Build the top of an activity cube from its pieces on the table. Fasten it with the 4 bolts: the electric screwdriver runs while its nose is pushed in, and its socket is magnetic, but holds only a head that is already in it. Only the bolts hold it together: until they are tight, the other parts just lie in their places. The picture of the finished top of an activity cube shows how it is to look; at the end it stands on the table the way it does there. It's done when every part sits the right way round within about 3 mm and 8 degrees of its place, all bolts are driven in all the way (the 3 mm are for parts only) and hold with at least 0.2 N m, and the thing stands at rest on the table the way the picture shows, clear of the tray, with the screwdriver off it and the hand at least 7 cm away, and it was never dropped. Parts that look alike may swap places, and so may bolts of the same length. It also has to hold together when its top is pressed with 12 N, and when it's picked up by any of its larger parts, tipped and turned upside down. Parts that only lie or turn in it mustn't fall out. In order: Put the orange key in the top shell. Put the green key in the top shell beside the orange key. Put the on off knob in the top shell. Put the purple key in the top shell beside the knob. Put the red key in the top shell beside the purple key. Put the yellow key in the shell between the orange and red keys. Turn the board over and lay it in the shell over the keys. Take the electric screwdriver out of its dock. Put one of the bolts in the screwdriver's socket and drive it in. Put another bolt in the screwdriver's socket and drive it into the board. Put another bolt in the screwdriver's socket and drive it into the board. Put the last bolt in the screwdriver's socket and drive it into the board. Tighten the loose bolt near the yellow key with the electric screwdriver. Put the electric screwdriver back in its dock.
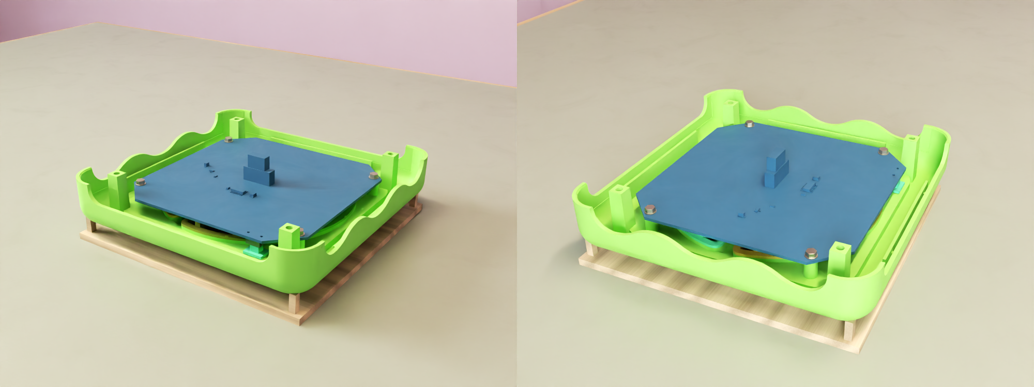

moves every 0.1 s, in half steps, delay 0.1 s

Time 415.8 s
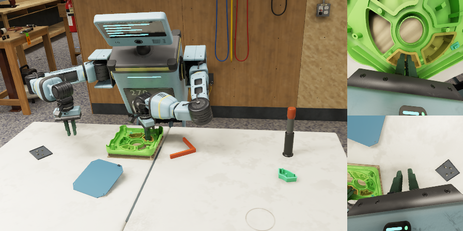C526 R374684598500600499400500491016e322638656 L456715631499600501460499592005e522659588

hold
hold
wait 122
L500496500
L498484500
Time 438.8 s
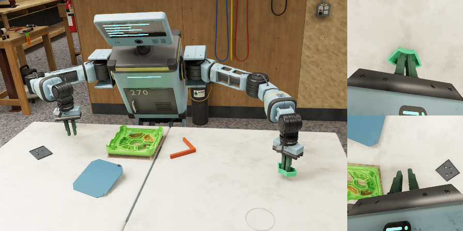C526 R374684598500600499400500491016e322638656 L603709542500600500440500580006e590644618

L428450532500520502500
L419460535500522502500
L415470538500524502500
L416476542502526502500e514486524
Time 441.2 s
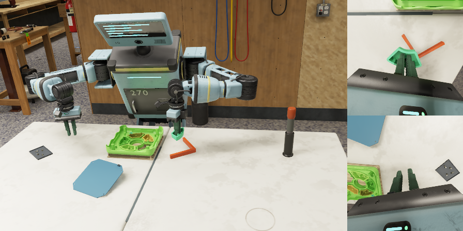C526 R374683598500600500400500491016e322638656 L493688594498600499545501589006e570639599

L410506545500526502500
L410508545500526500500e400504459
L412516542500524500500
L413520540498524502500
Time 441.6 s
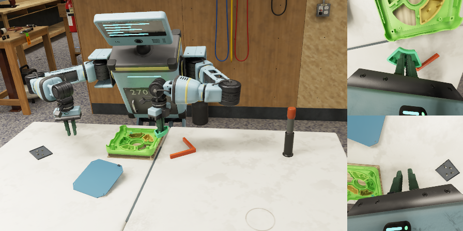C526 R374684598500600500400500491016e322638656 L473689603498600499562502579006e550640589

L421530537498524502500
L430540533500522500500
L449548522500514500500
L470552513500508502500
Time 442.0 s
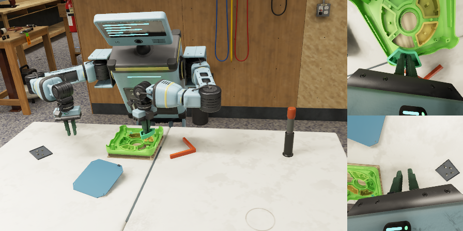C526 R374684598500600499400500491016e322638656 L456696612498600499574502567006e530644585

L489546508e490520502
L498532502
L500518500
L500506500
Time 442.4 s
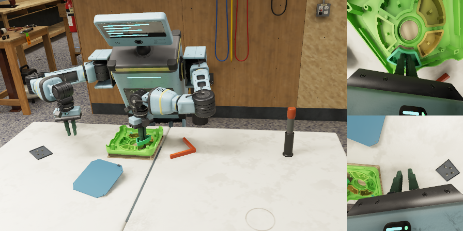C526 R374684598500600500400500491016e322638655 L452705614497600500577503564006e525649586

hold
hold
hold
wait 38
L500504498498502500500
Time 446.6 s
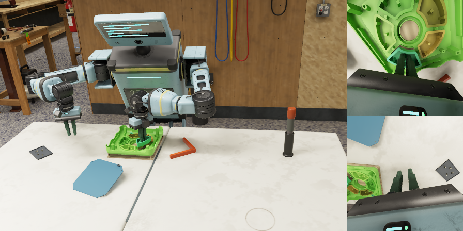C526 R374684598500600499400500491016e322638655 L452706614497600499577503564006e526650586

L502508498
L502512498498502502500
L502512498498502502500
L500510498498502502500
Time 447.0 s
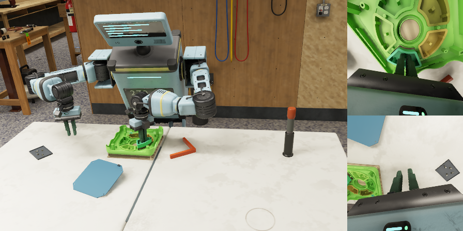C526 R374684598500600499400500491016e322638655 L452708613496600498578504563006e526650586

L500508500
L500510500
L500510500
L500510498
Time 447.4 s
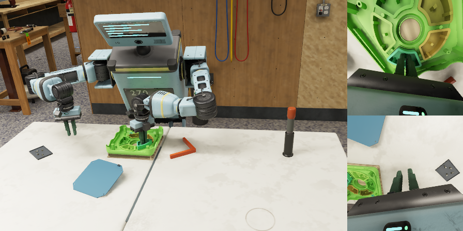C526 R374684598500600499400500491016e322638655 L452710613495600498578505562006e527652586

L500510498
L500510500
L500512500
L500514498
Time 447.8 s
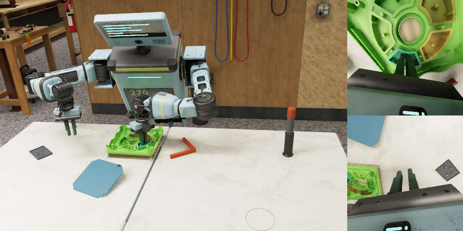C526 R374683598500600499400500491016e322638656 L452711613495600497578506562006e527653586

L500498498500500500500
hold
hold
hold
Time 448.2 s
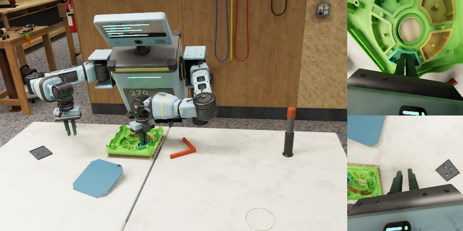C526 R374684598500600499400500491016e322638655 L452711613495600497578506562006e527653586

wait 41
L502496498500500498500
L502492498
L502488498
L502488498
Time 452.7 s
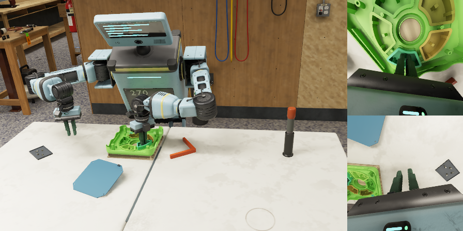C526 R374684598501600499400500491016e322638656 L452710613495600498578505562006e527652586

L502488500
L500490502
L498494502502500502500
L498498500507498503500
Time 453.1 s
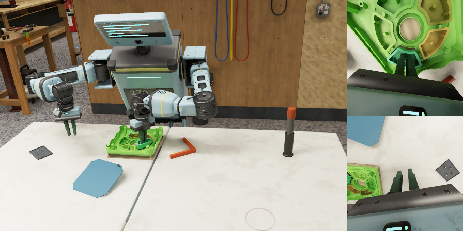C526 R374684598500600499400500491016e322638655 L452708613496600497578505562006e527651586

L498504500
L500508500
L500510502
L500510502
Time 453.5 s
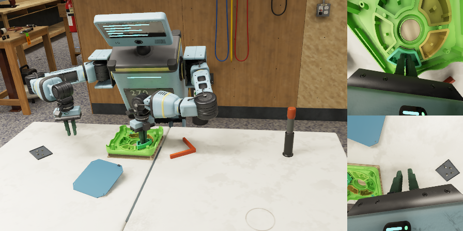C526 R374684598500600499400500491016e322638655 L452709613494600500577504563006e528652586

L500510500
L500510498
L500510498
L500510498
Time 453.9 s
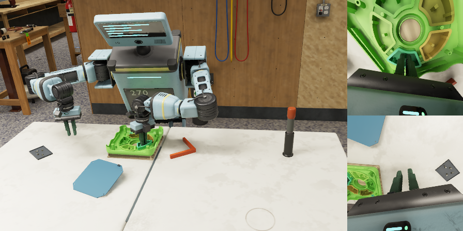C526 R374684598500600499400500491016e322638655 L452711613494600500577504563006e528653587

L500510500
L500510500
L500510500
L498510500
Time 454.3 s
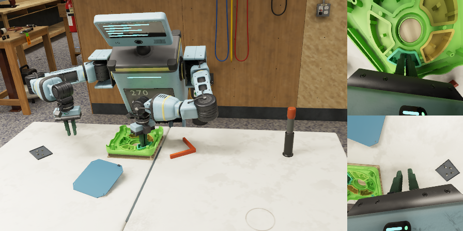C526 R374684598500600499400500491016e322638656 L452713613494600500577504563006e528655587

hold
hold
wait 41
L498500500500500500514
L498500500500500500511
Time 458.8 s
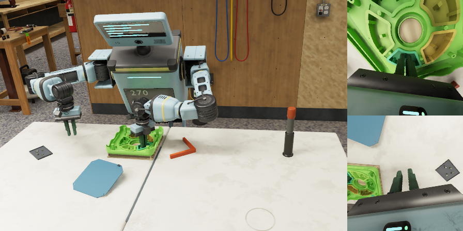C526 R374684598500600499400500491016e322638655 L452714613495600500577504563006e528655587

L500500500
hold
hold
hold
hold
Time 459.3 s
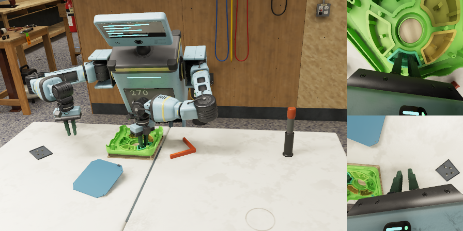C526 R374684598500600499400500491016e322638655 L452714613495600500577504563017e527655587

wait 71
R502500498 L500498500
R509500493502494500500 L500484500
R520500483504488497500 L502466498500500502500
R538500470506480497500 L501450496501496506500
R552500459505472495500 L503440493504488510504
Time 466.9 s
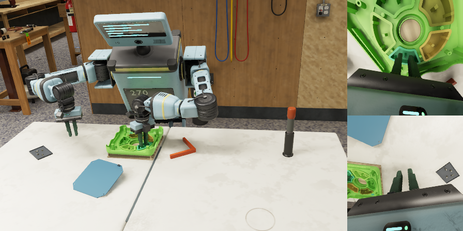C526 R377684595502600501401502485016e324638653 L452710613494600500577505563017e528654587

R561502454507468495500 L506438489507474519500
R565502451507466493500 L509440482511464531500
R569502449507464493500 L510448476516458536500
R569502449507464491500 L508456472520456537500e591508526
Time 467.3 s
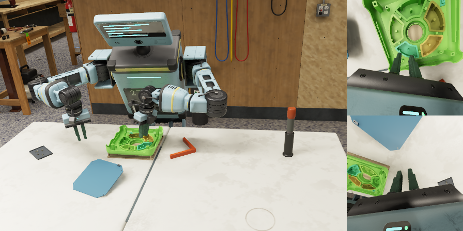C526 R390684585505600507408507461016e332640638 L454696610476597503561513579021e538650587

R569504451507464491500 L507460470524456537500
R567506451507464491500 L510462472526456536504
R569510451506464489500 L510464474530458538500
R569510451504466489500 L508466472534460537500
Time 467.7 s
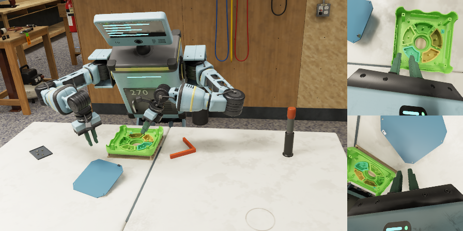C526 R405685574509598515423516439016e346641624 L455688604449586507528509596025e557653594

R567514453504466489500 L508468472538462536500
R566520455504466489500 L509468470540464536500
R562528460502470489500 L509468470542468538500
R558536469502474489500 L508466472544470537500
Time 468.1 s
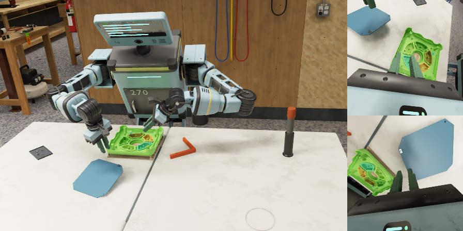C526 R419688564512597522442524422016e362643613 L457680598426566512501484599025e571658604

R542544483501482492500 L508464472548472535500
R525546494499490496500 L508464474550476535500
R512538500500496498500 L504464475550480537500
R507524505 L502466473552484536500
